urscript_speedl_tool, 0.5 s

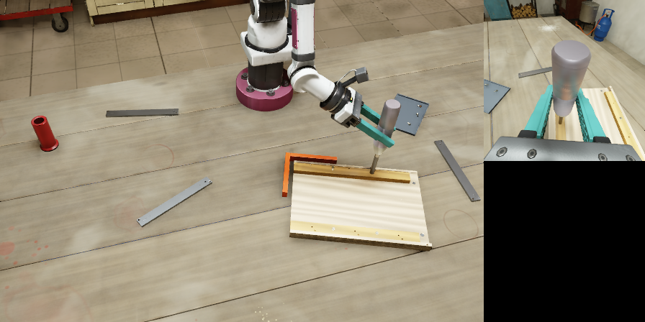R 332 752 762, 83 52 -22, -25 0 -97, 36. Camera 1668, 0 74 67, 100 0 0

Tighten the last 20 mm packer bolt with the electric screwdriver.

speedl(in_tool([-0.001, 0.000, -0.001, 0.00, 0.00, 0.00]), a=5)
rq_move(255)
